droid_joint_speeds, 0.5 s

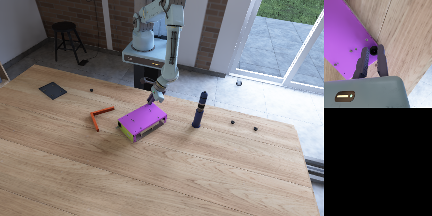R joints -43 53 -12 107 -55 38 -53, 519 193 88, 27 -46 -85, -87 -50 -1, 19. Torso joints 568. Base. Camera 1325 427 825, -71 -14 -69, -26 96 7

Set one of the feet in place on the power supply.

[0.00, 0.02, 0.00, -0.01, 0.00, -0.01, 0.01, 0.82, 0.000, 0.000, 0.000, 0.000]
